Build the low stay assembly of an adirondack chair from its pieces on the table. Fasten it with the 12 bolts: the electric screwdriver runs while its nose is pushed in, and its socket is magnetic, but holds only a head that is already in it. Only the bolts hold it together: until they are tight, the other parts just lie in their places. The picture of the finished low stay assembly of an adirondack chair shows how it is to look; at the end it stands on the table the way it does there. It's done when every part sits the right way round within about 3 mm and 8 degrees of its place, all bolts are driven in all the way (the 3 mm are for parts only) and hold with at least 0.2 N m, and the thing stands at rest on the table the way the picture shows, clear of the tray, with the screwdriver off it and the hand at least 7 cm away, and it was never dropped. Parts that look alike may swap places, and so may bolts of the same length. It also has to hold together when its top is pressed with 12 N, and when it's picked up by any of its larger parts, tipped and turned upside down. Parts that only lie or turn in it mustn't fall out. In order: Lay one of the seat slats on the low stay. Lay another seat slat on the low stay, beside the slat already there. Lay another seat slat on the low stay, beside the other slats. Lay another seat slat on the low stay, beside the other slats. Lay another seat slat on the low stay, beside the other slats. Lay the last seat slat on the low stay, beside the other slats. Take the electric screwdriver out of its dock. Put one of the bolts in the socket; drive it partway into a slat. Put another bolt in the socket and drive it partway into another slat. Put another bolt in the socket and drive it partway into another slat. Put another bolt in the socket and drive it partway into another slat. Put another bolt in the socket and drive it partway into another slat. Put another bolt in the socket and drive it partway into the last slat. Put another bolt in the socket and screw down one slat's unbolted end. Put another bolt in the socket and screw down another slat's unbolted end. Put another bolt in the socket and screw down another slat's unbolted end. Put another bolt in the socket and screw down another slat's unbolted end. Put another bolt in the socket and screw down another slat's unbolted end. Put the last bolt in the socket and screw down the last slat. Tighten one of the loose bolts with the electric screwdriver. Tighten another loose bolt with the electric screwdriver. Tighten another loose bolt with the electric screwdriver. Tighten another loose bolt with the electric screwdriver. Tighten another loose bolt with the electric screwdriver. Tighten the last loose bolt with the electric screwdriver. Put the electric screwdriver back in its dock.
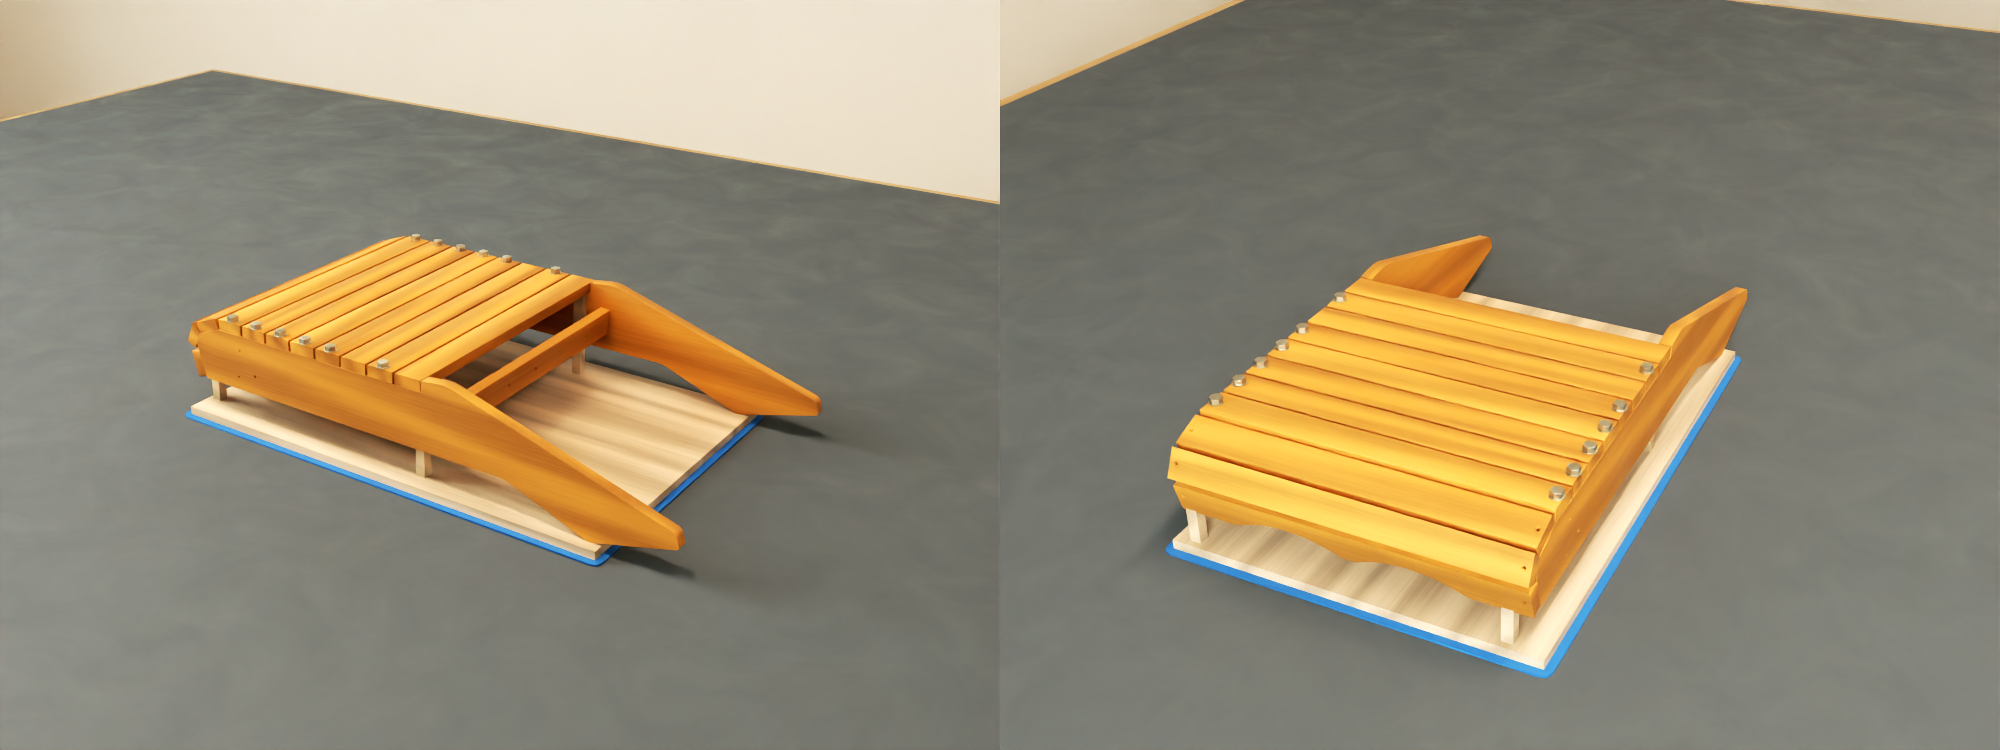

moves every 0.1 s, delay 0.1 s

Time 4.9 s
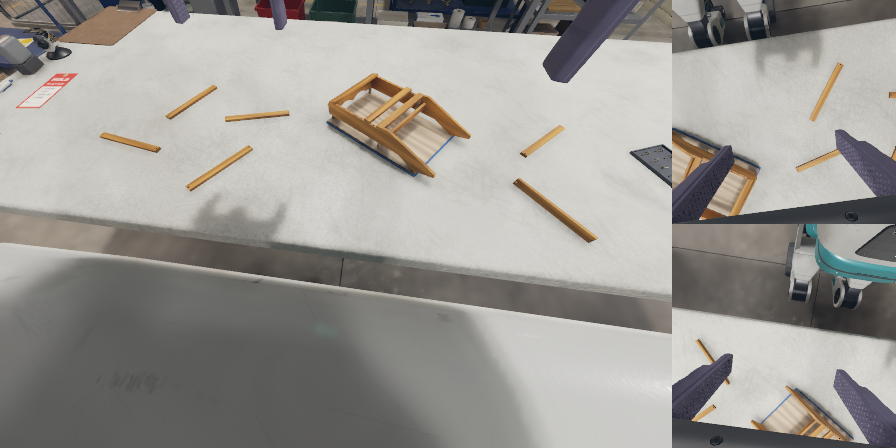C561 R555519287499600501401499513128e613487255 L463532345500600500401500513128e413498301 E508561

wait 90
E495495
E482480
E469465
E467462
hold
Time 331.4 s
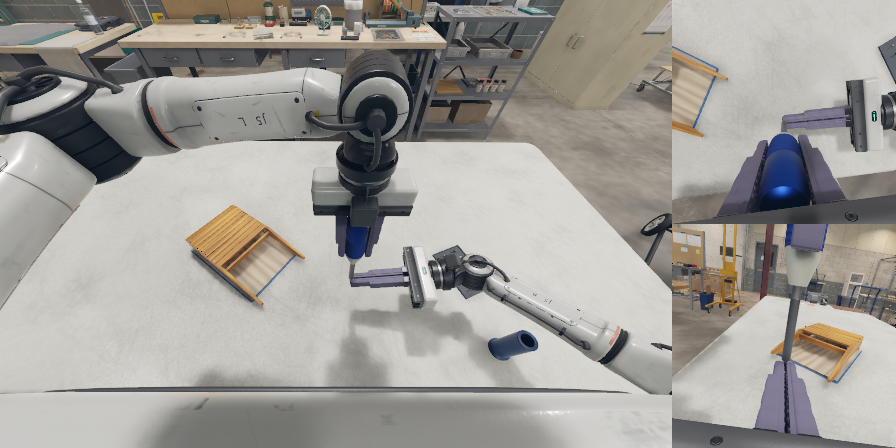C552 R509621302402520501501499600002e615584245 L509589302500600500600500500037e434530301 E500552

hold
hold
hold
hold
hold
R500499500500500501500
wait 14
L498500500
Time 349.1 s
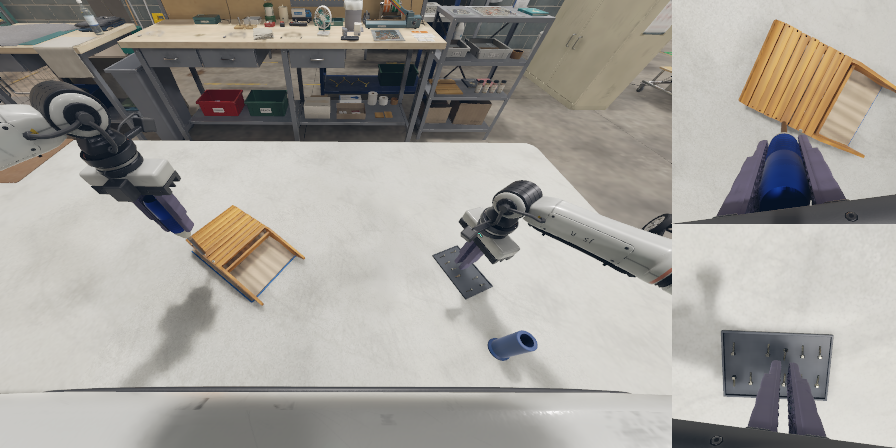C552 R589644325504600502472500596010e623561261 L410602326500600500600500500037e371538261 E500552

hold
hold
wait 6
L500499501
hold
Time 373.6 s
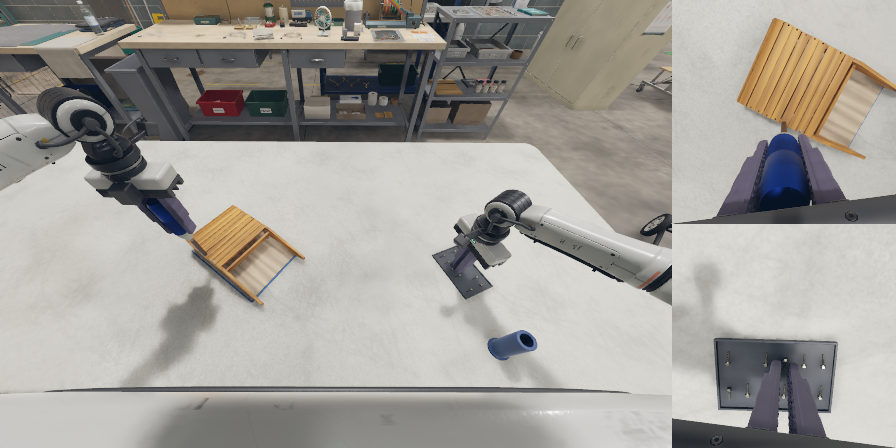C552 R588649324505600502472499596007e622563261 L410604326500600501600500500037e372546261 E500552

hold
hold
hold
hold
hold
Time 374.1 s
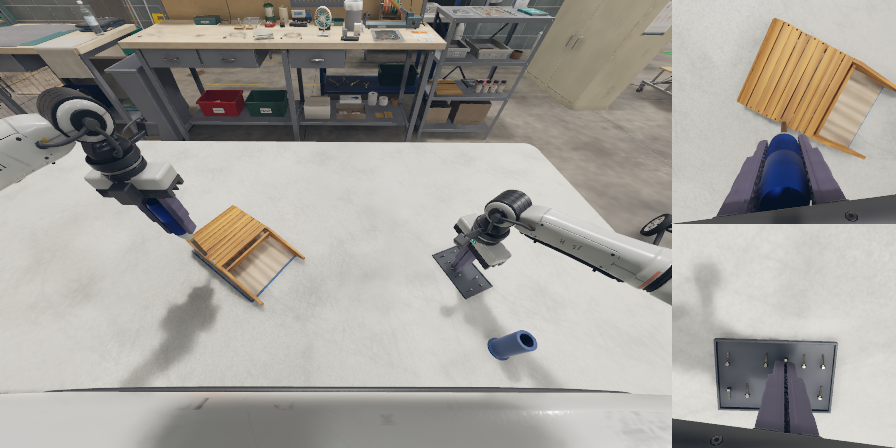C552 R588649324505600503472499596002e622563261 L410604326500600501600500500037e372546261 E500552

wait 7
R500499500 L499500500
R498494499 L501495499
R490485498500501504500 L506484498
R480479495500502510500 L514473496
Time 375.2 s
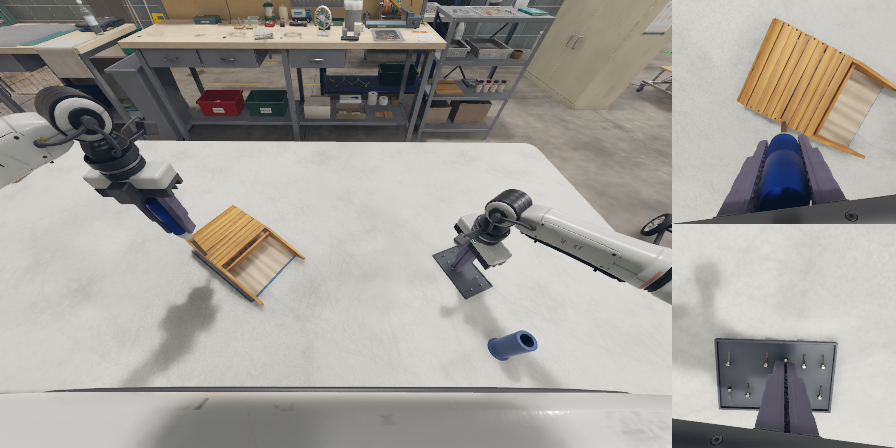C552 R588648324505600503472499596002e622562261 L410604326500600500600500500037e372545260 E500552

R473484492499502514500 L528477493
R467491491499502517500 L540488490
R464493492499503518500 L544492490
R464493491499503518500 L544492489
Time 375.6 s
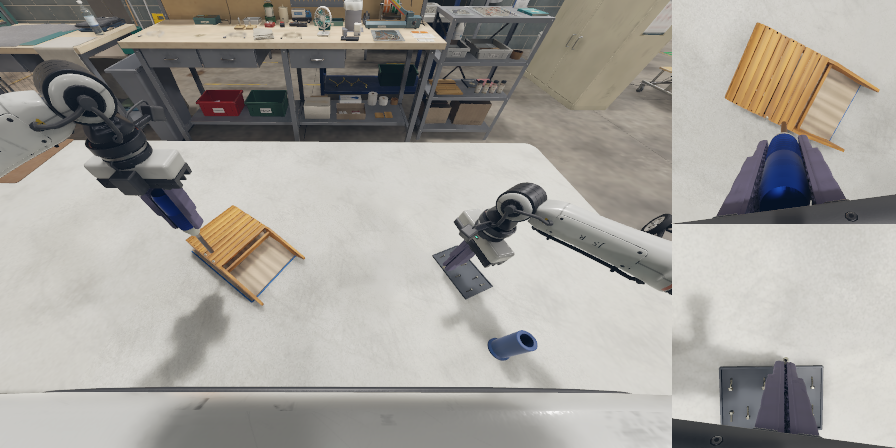C552 R576641321486599502476495597002e625561258 L422596323500600501600500500037e375545265 E500552

R465492490499503518500 L544492489e514495520
R465492491499503518500 L543492488e515490521
R465491491498503518500 L544492488e517488521
R465491491498503518500 L544493488e519488522
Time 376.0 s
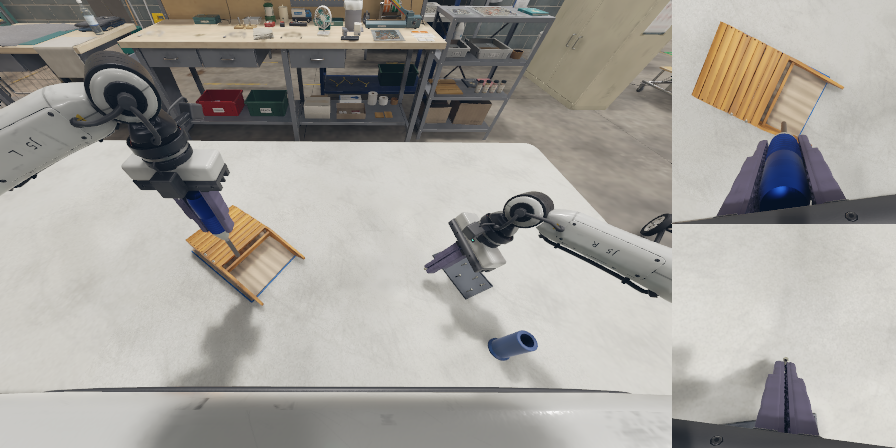C552 R561637317460592502483491598002e626562254 L441592318500600501600500500037e382543275 E500552

R465491491498503518500 L544492489
R465492490498502518500 L544492488e525487522
R466490491498502518500 L544491489
R466491491498503518500 L543492490
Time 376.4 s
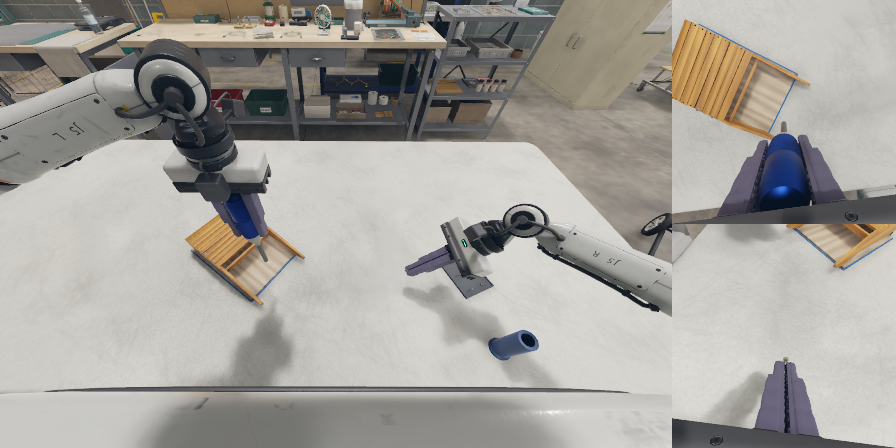C552 R545633313437577501490490599002e626565251 L461589313500600500600500500037e392538285 E500552

R466491491498503517500 L543492490e533492520
R466490491497502517500 L544491490e533481517
R466489490497501518500 L544492488
R467489490497501518500 L543492489
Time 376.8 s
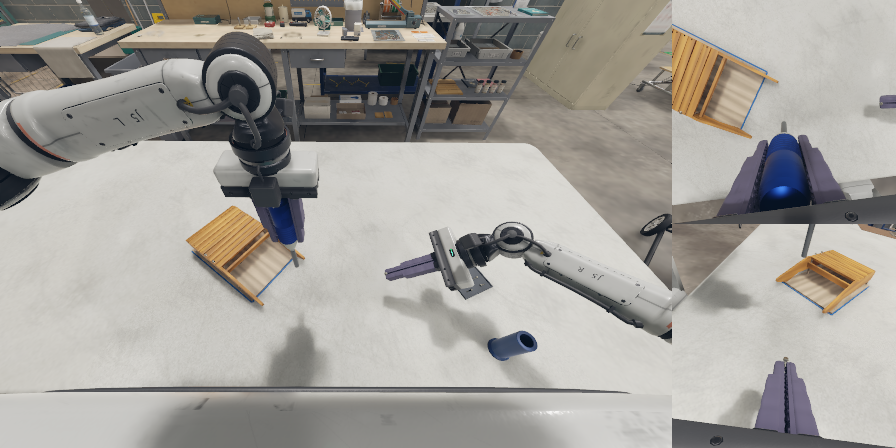C552 R531628309419558501496493600002e624570248 L480586308500600500600500500037e407531294 E500552

R468488491497502518500 L543491489
R468490491497501517500 L542493489
R473492492498501515500e483518493 L537494491
R479493494498501512500 L529496493
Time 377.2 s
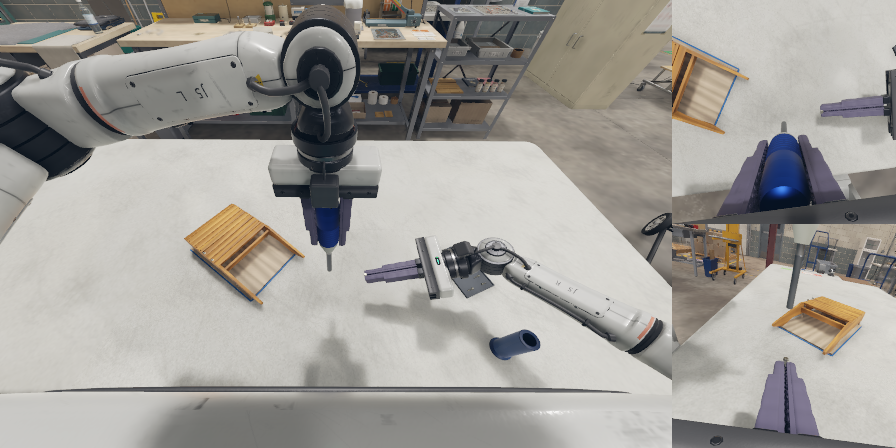C552 R516622305406534500499497600002e619579246 L499581303500600500600500500037e425527300 E500552

R485495495498500508500 L517501496
R490497497499500505500 L508505498
R494498499500500503500 L503504500
R497499499500500502500 L501503500
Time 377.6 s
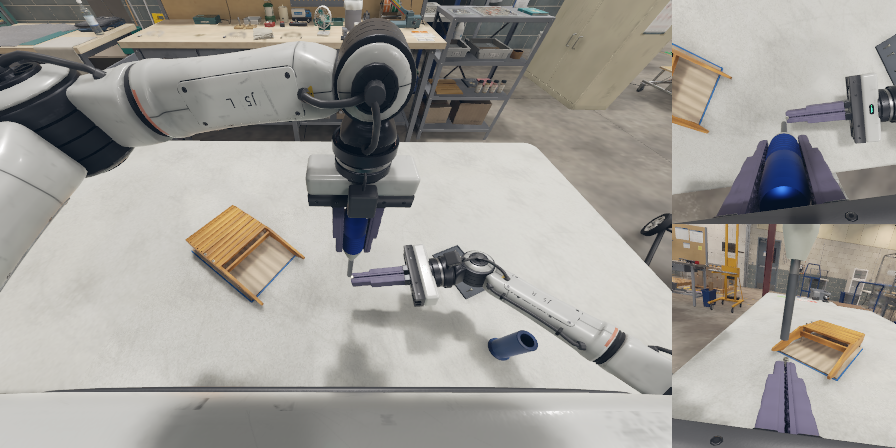C552 R509622303402521500500499600002e614586244 L508584301500600500600500500037e433527301 E500552

hold
hold
R500500500
hold
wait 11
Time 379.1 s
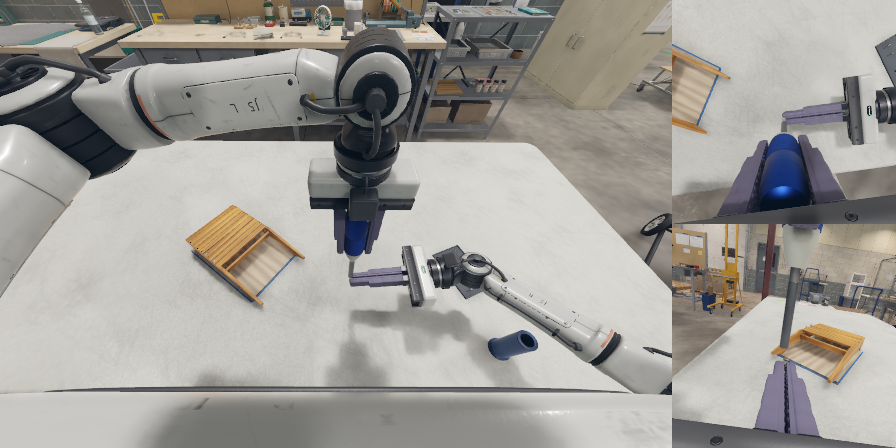C552 R508621303402519500500499600002e613586244 L508585302500600500600500500037e433528301 E500552

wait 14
L500501501
L500503502
L500504503
L500504502
L500504501
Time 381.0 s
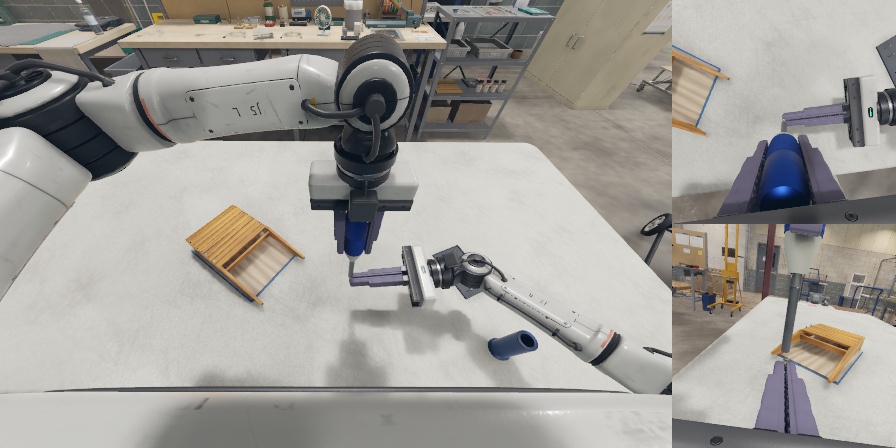C552 R508621303402519500500499600002e613586244 L509586302500600500600500500037e433529301 E500552

L500503500
L500502500
L500501500
L500500500
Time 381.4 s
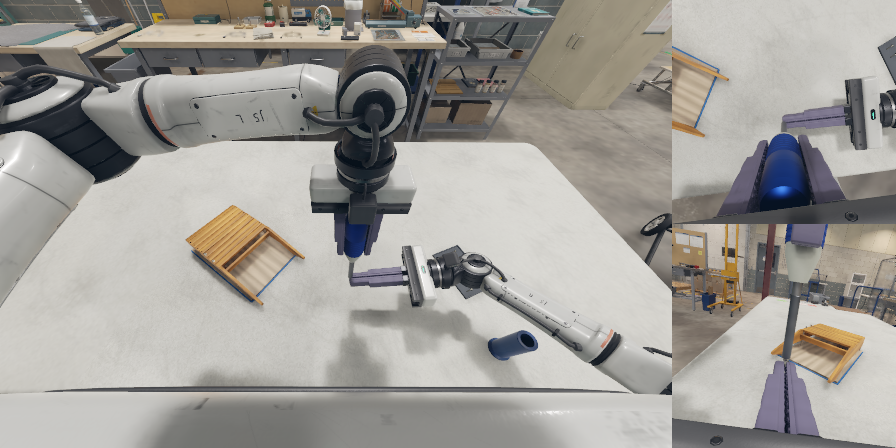C552 R508621303402519500500499600002e613586244 L509588303500600500600500500037e433530301 E500552

R500499500 L500500500
hold
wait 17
R500499500500500501500
hold
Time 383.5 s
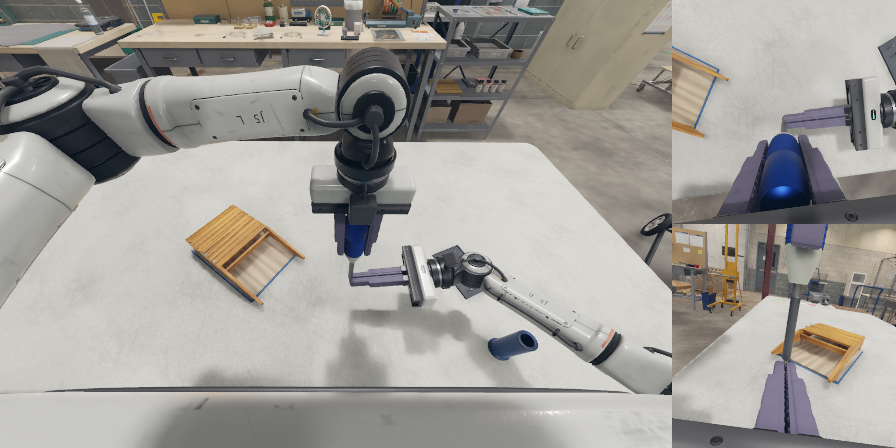C552 R508621303402519500500499600002e613586244 L509588303500600500600500500037e433530301 E500552

hold
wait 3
L502500500
hold
L502500500
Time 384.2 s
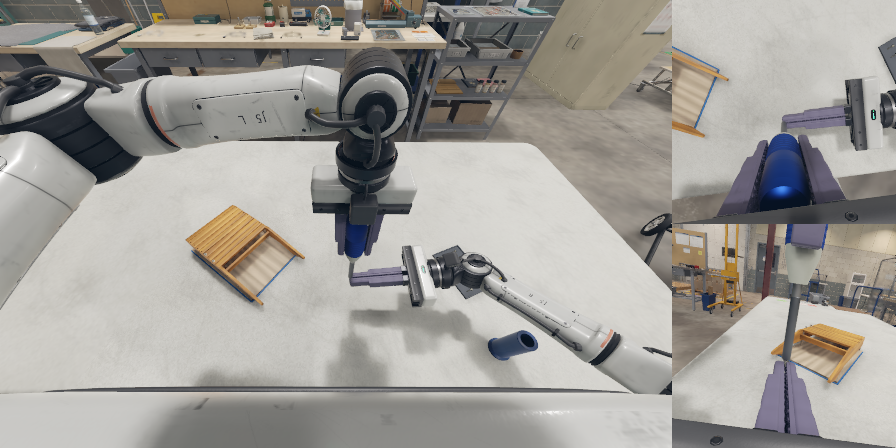C552 R508622303402519500500499600002e613587244 L509588303500600500600500500037e434530301 E500552

L501499500
L498499498
L497499497
L497500498
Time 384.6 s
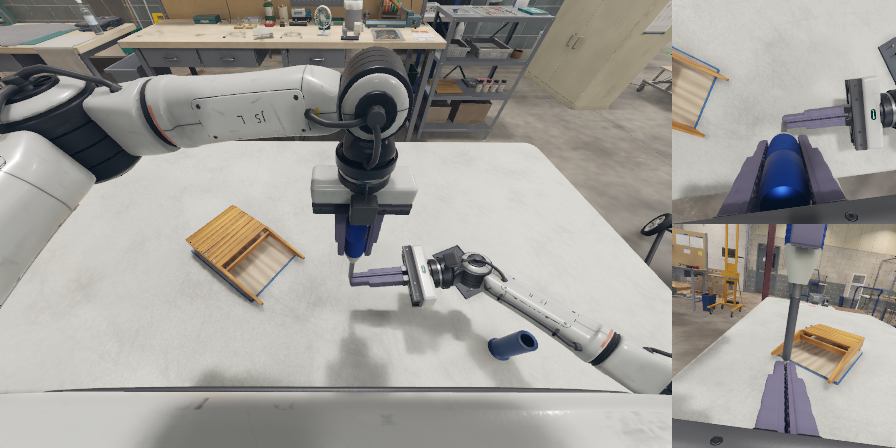C552 R508621302402519500500499600002e613586244 L509588302500600501600500500037e433529301 E500552

L499500500
L501500502
L502500503
hold
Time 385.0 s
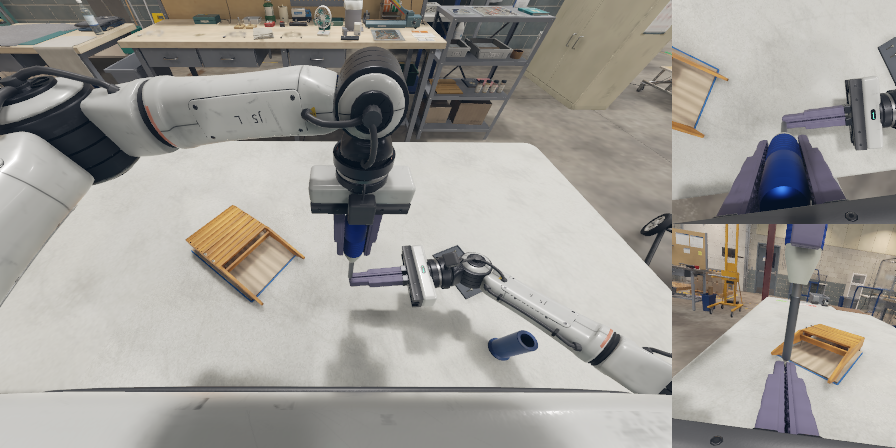C552 R508621303402519500500499600002e613587244 L509588303500600500600500500037e433530301 E500552

hold
L499499499
hold
hold
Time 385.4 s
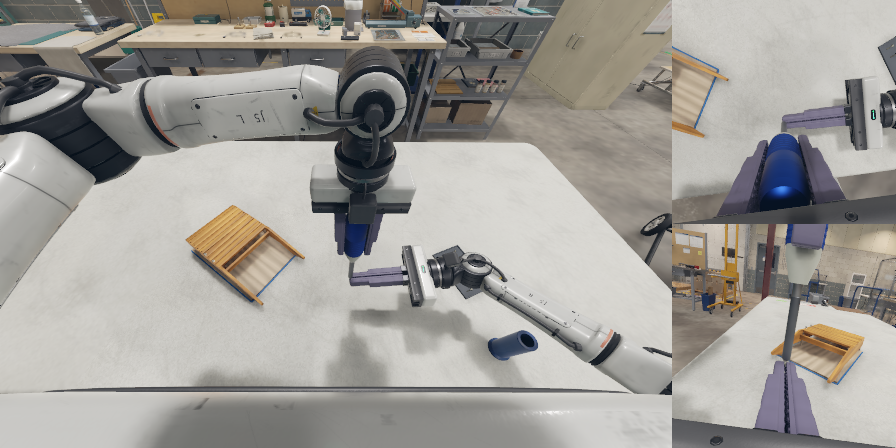C552 R508621303402519500500499600002e613587244 L509588303501600500600499500037e433530301 E500552

L500500500500505500500
L500500499500523500500
L500499499500539500500
L500499500500544500500
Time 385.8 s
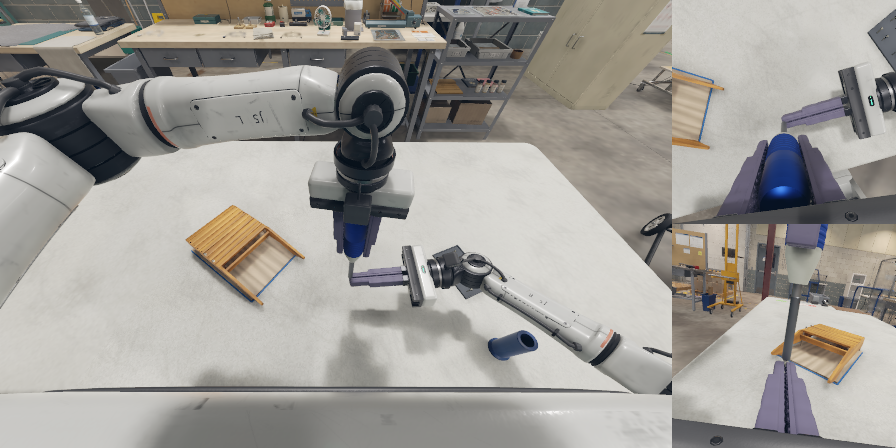C552 R508621303402519500500499600002e613587244 L508588303500600500597500476037e433530301 E500552

L500499500500545500500
L500500500500545500500
L500500500500545500500
L500500500500537500500
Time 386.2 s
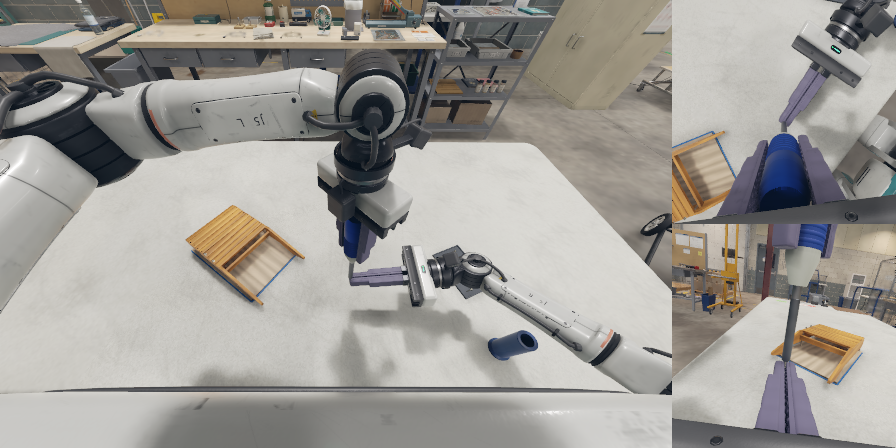C552 R508621303402519500500499600002e613587244 L508589302500600500552500415037e433531301 E500552

L500500500500515500500
L500500499500496500500
L500499499500490500500
L500499500500492500500
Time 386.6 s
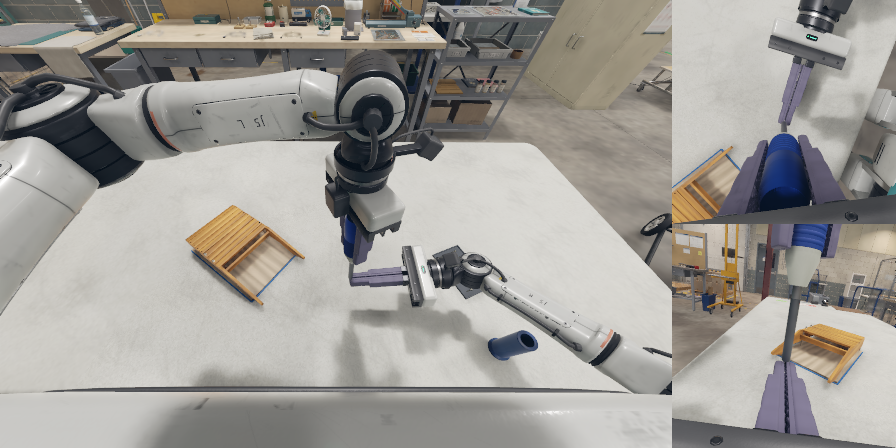C552 R508621302402519500500499600002e613587243 L508589302500600500545500411037e433531301 E500552

hold
L500500500500498500500
hold
hold
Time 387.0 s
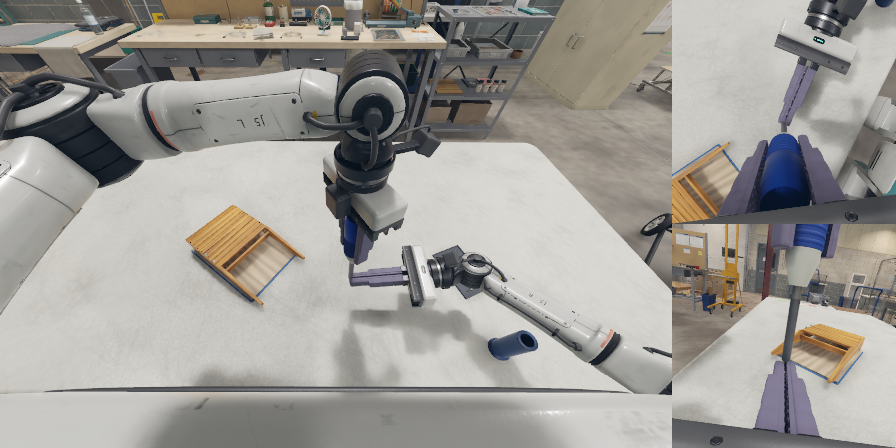C552 R508621303402519500500499600002e613587244 L508589302500600500551500414037e433531301 E500552

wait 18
R500500500500500500514
R500500500500500500508
hold
hold
hold
hold
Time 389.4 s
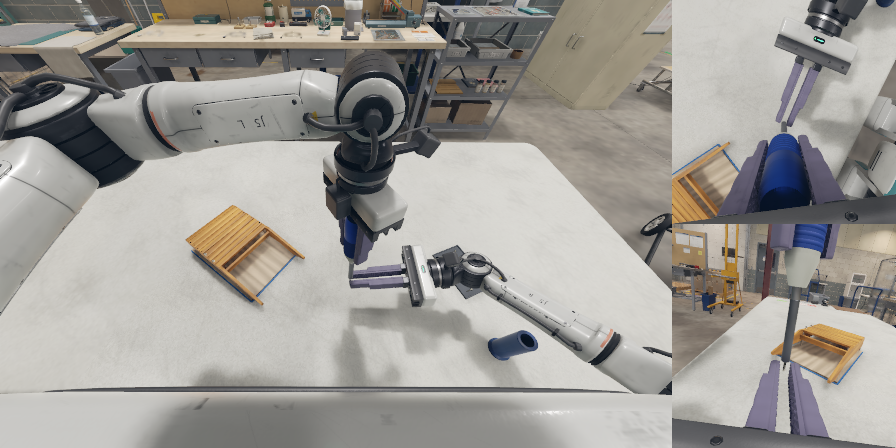C552 R508621303402519500500499600016e613586244 L508589302500600500551500414037e433531301 E500552

L500498500
L500497500
L500496500
L500494500
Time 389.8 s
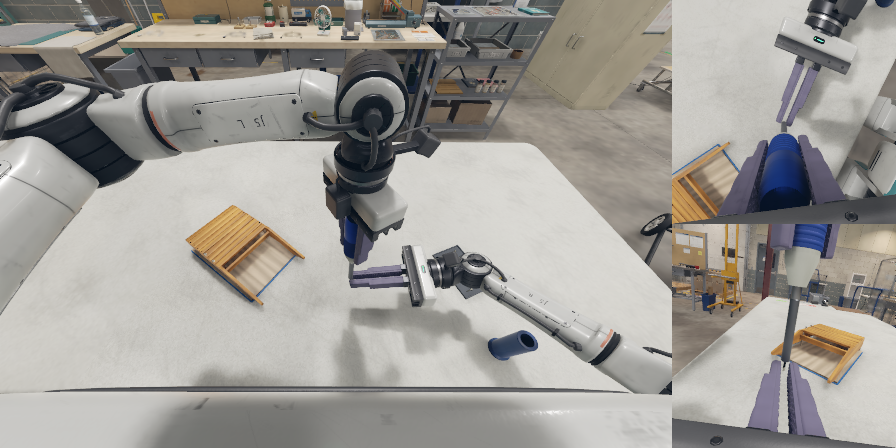C552 R508621303402519500500499600010e613587244 L508588302500600500551500414037e433531301 E500552

L500490500
L500489500
L501490500
L501493499
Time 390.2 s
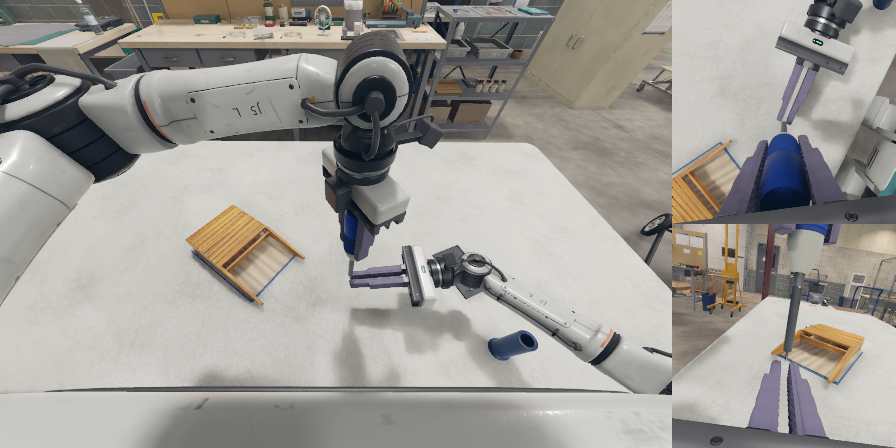C552 R508621303402519500500499600010e613587244 L508585302500600500551500414037e433529301 E500552

hold
hold
hold
hold
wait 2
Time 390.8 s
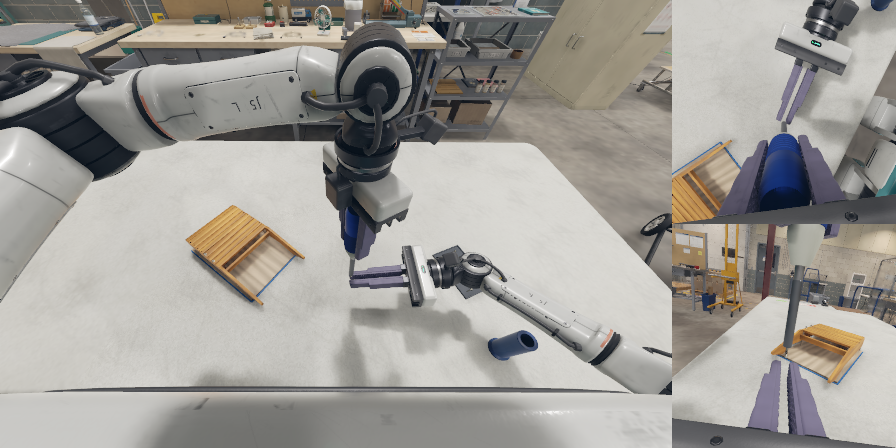C552 R508621303402519500500499600010e613587244 L508584302500600500551500414037e433529301 E500552

hold
hold
hold
hold
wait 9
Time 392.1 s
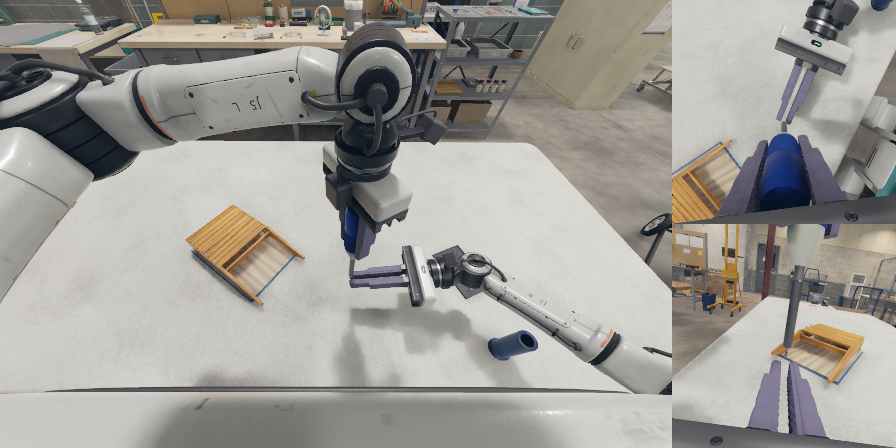C552 R508621303402519500500499600010e613587244 L508584302500600500551500414037e433529301 E500552

hold
hold
hold
hold
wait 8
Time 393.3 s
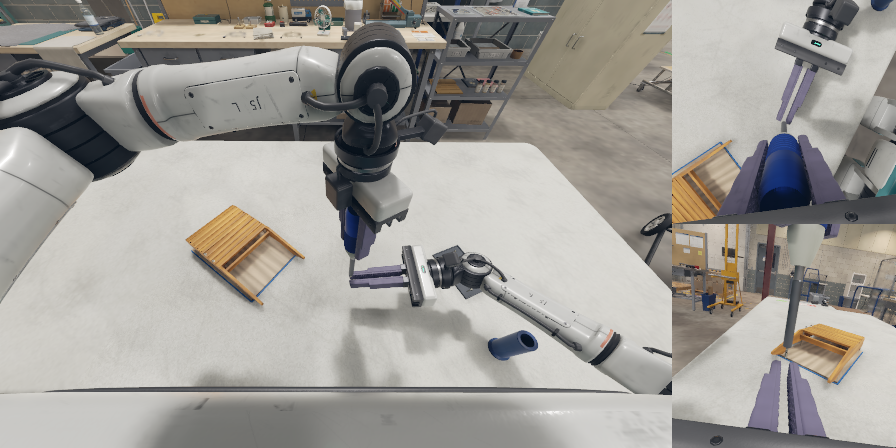C552 R508621303402519500500499600010e613587244 L508584302500600500551500414037e433529301 E500552

R502500499 L500496500
R506499499 L499492500
R518498501496501498500 L489493503500497500500
R532498504489502495500 L474498507500493500500
R535501508482505491500 L465502508500490499500
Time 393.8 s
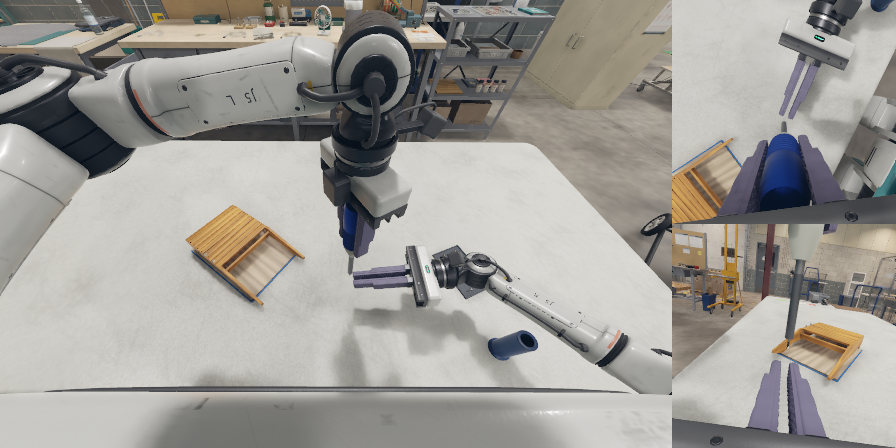C552 R512621303402520500501502600010e615585243 L506582302500600500552500415037e432528301 E500552

R530505510475507488500 L463503509500489500500
R526506510472509486500 L463503509499489500500
R527506511472511486500 L464503508499490500500
R526507511472513486500 L464503508500490501500
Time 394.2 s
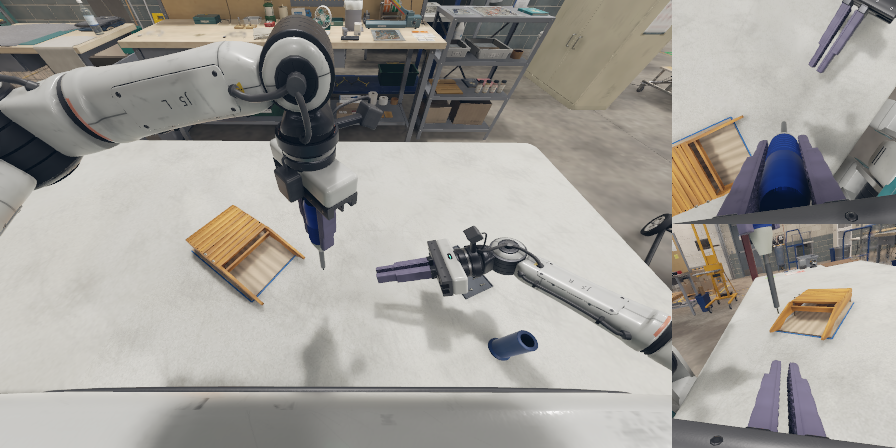C552 R526622307407537500514535593010e623574245 L490584306501600500565499424037e416530298 E500552

R526508510473514485500 L464503508500489501500
R527507510474516485500 L464503508500489500500e469500485
R527507511475517485500 L464503509500490500500
R527507511476519486500 L464504509500490501500
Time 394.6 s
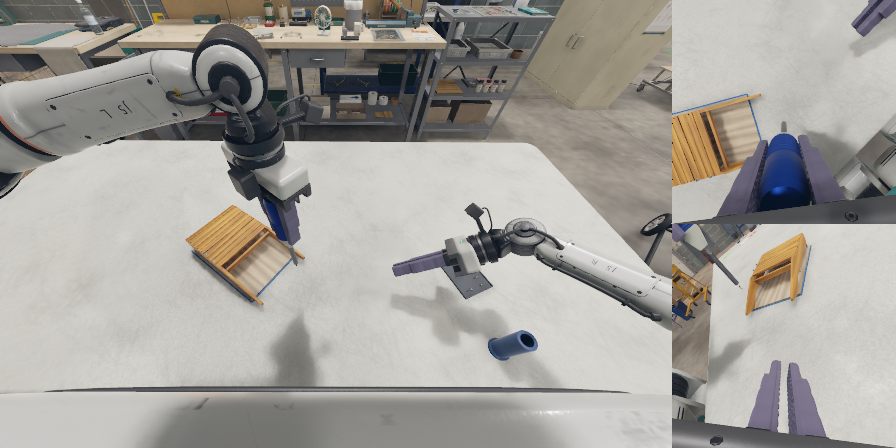C552 R538626312418557500543562566010e627565249 L474586310501600500577499436037e401532291 E500552

R527507511476520486500 L464504508500489501500
R527506510478521485500 L464503509500489500500
R527506510479522485500 L464503509500489500500
R527506510480524485500 L464503509500489500500
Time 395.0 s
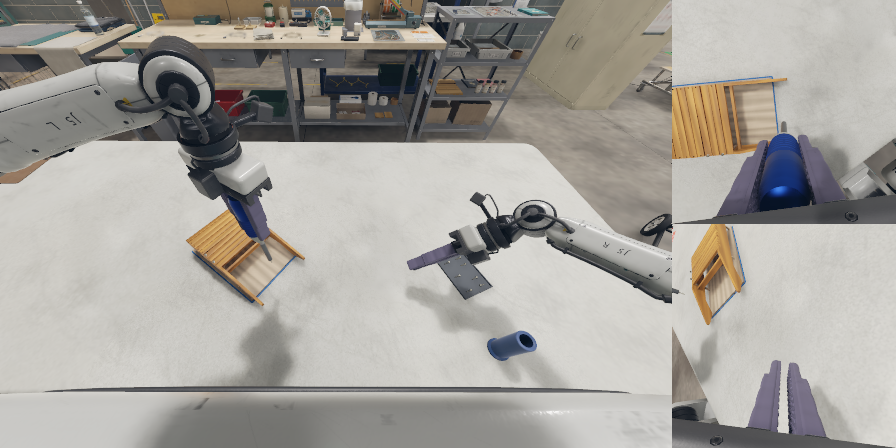C552 R550629317432573499571566525010e628559253 L458589314501600500586499449037e389533283 E500552

R528507511482525485500 L464503509500490501500
R528506510483525486500 L464503508500490501500
R528505510484526486500 L464503508500489500500
R528505511486527485500 L464503508500489500500
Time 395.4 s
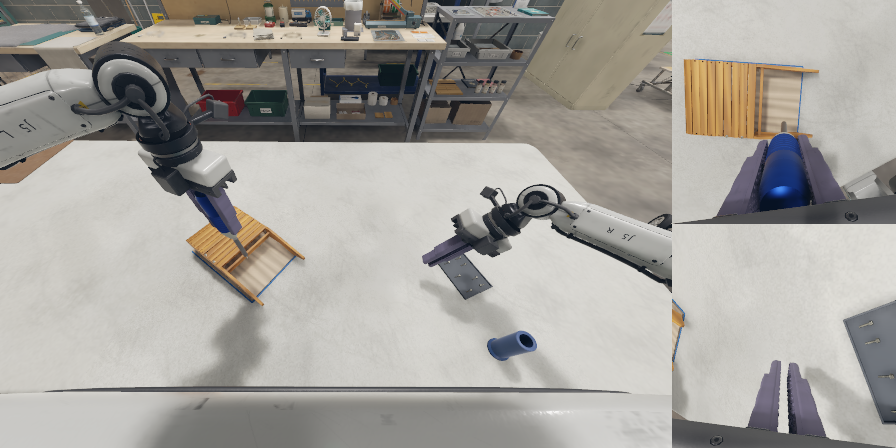C552 R562632322449586498584549478010e627556256 L442591318501600500593499464037e381535275 E500552

R527505510488528485500 L464504508500490501500
R528505510490529485500 L464504508500490501500
R528505511491529485500 L465504508500489500500
R528505511492529485500 L465503509500489500500
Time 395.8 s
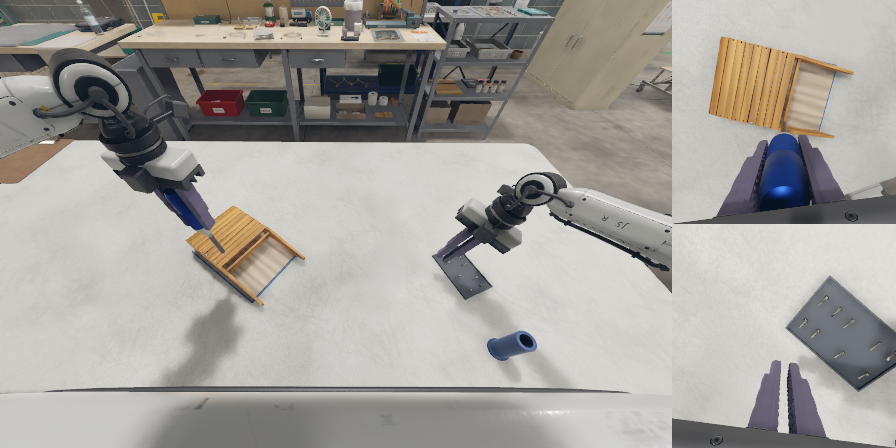C552 R575635327469595498573522436010e626554260 L426593322501600500598499480037e375535267 E500552

R529506510494529485500 L464503510500490500500
R525509508496526487500 L469503508501491501500
R518513507498520490500 L475503506501492501500
R511515504499512494500 L484505504500495500500
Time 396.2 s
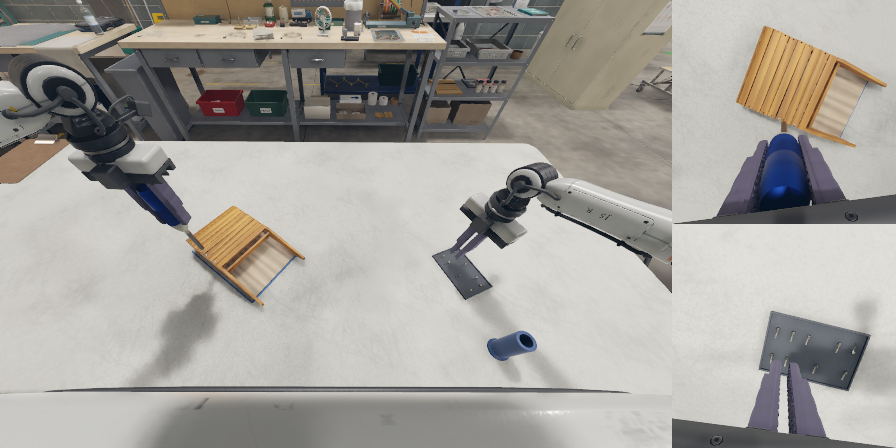C552 R587638331489599498542502409010e623554265 L411595326501600500600499495037e372536261 E500552

R504515501 L492507502500498500500
R501511500 L498506500
R500507500 L500503500
R500503500
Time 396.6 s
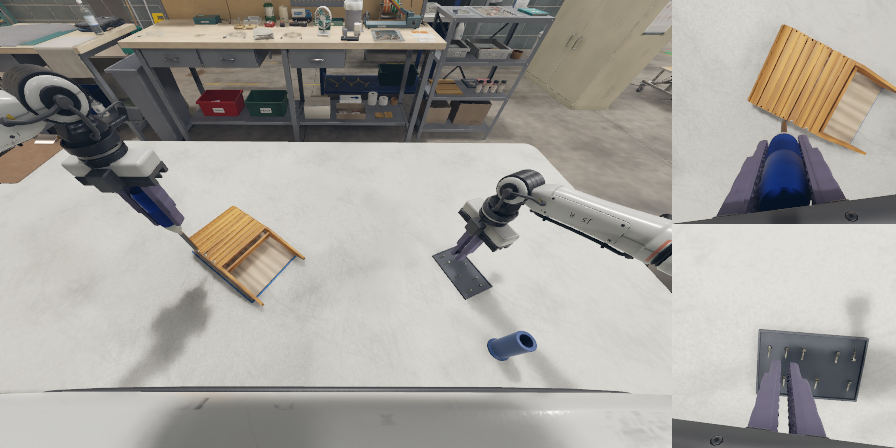C552 R590644332494600497532499405010e621557266 L406599327501600500600499500037e371537260 E500552

hold
hold
hold
hold
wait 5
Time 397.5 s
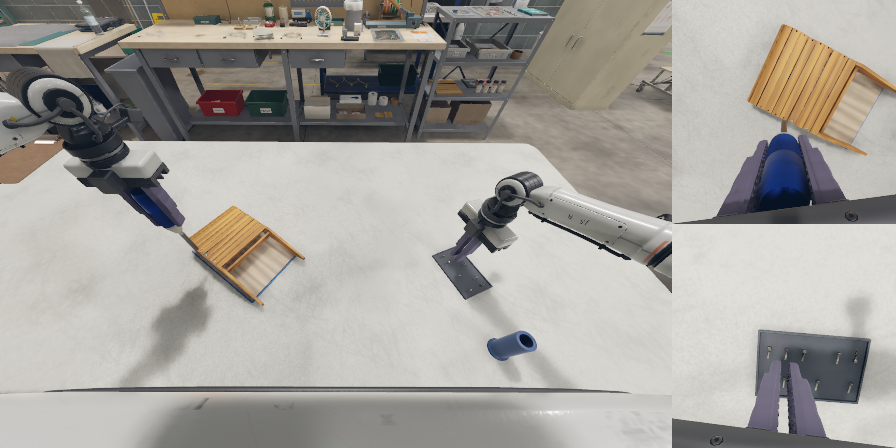C552 R589644333494600498532499405010e621557266 L406599327501600500600499500037e371537260 E500552

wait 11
L500499500
L500500502
L500502504
L500503504
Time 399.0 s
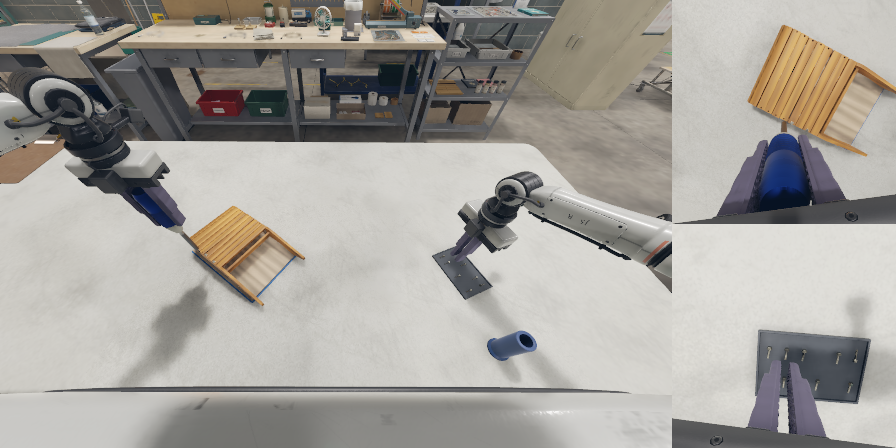C552 R589644333494600498532499405010e621557266 L406599328501600501600499500037e371537260 E500552

L500503502
L501503501
L501503500
L500502500
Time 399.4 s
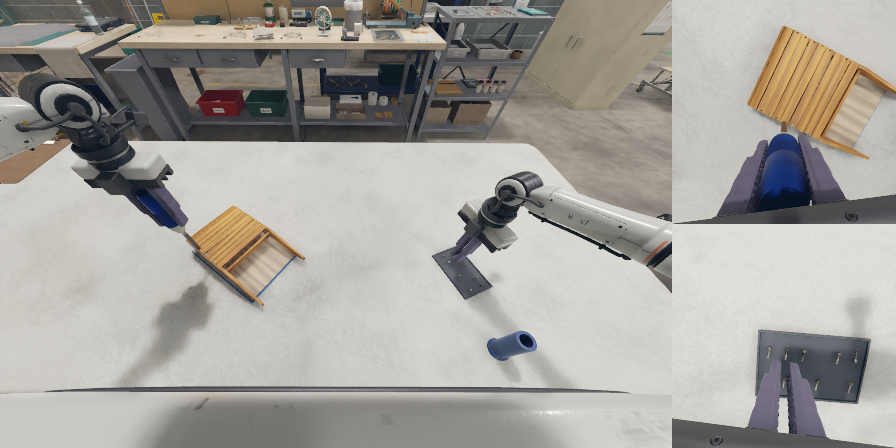C552 R589644333494600498532499405010e621557266 L406601329501600500600499500037e372538261 E500552

L500501500
L500501500
L500501500
L500501500
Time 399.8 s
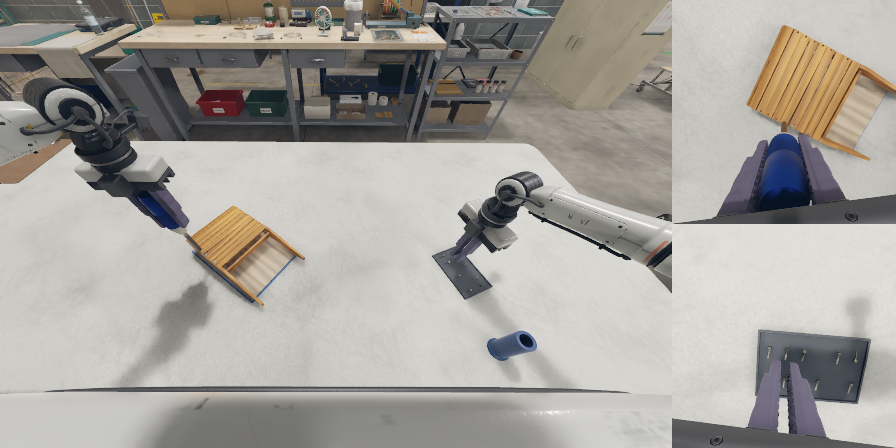C552 R589644333494600498532499405010e621557266 L406603329501600500600499500037e372538261 E500552

hold
hold
L501499500
hold
hold
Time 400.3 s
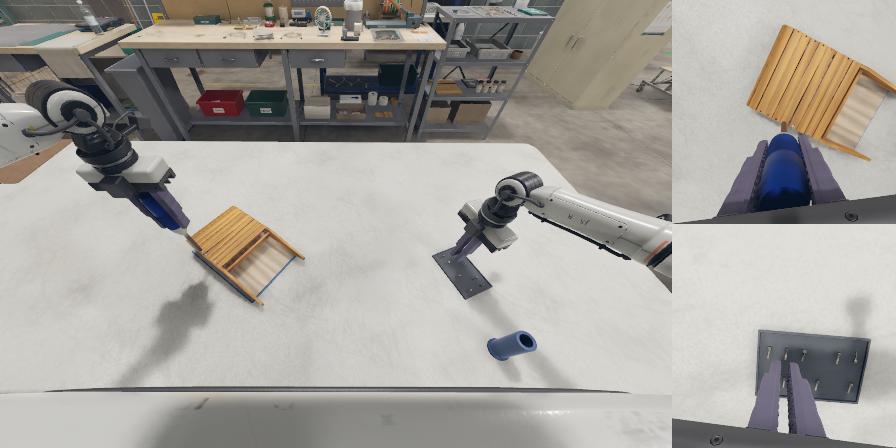C552 R589644333494600498532499405010e621557266 L406603329501600500600499500037e372538261 E500552

Le501511500
hold
hold
hold
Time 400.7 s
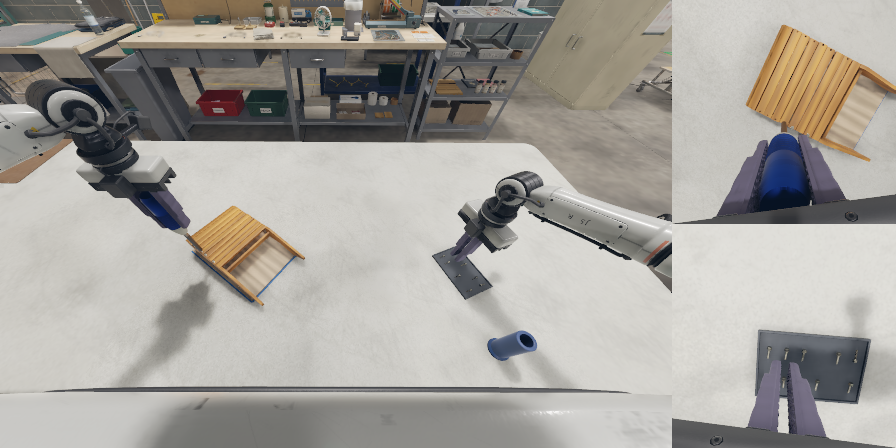C552 R589644332494600498532499405010e621557266 L406603329501600500600499500037e372541261 E500552

hold
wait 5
L499499500
hold
hold
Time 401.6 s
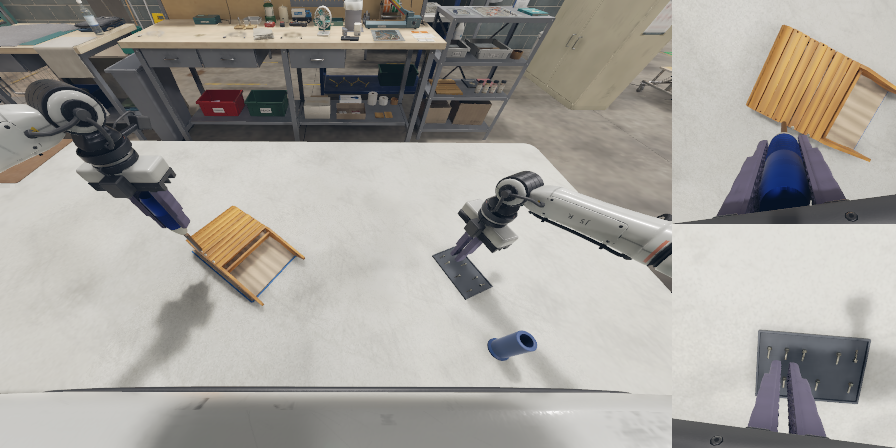C552 R589644333494600498532499405010e621557266 L406603329501600501600499500037e372541261 E500552

hold
L500500499
L500501499
hold
hold
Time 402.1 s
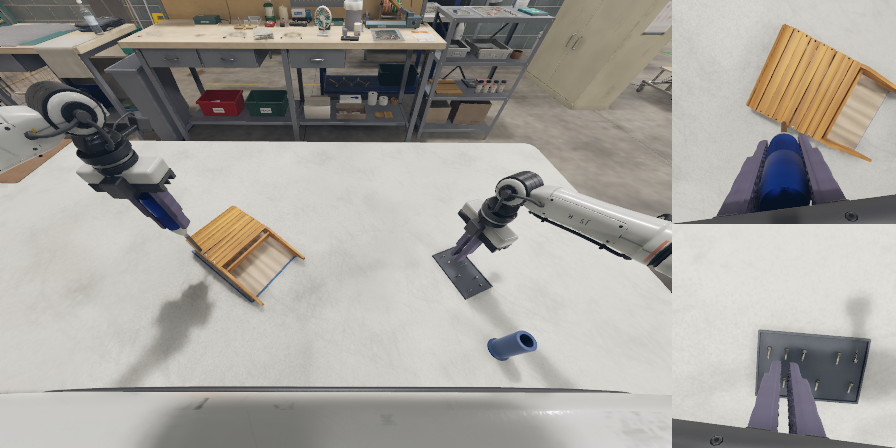C552 R589644333494600498532499405010e621557266 L406604329501600501600499500037e372541261 E500552

L500499500
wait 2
Le501508501
Re501499501
hold
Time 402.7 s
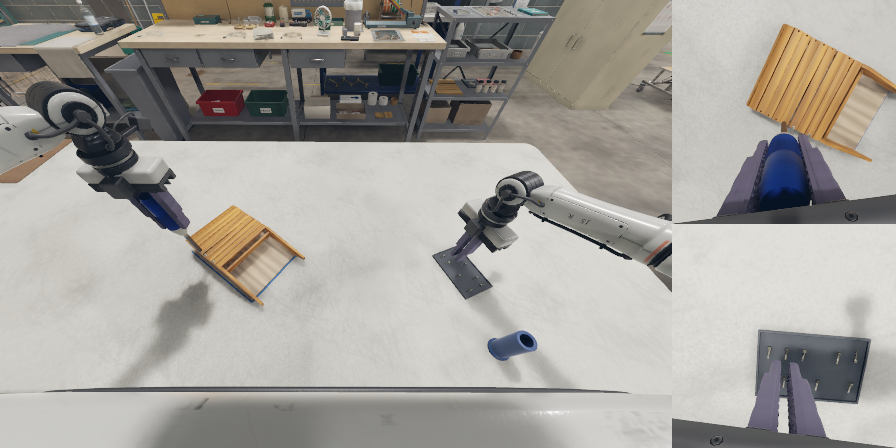C552 R589644333494600498532500405010e621557266 L406603329501600500600499500037e372542261 E500552

hold
hold
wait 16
L501500500
hold
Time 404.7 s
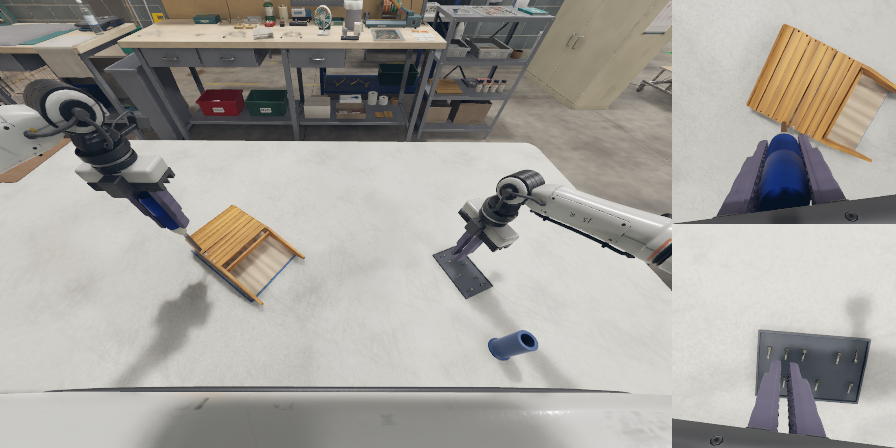C552 R589643333494600498532499405010e621556267 L406603329501600501600499500037e372542261 E500552

hold
L500500500
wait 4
Le501504500
hold
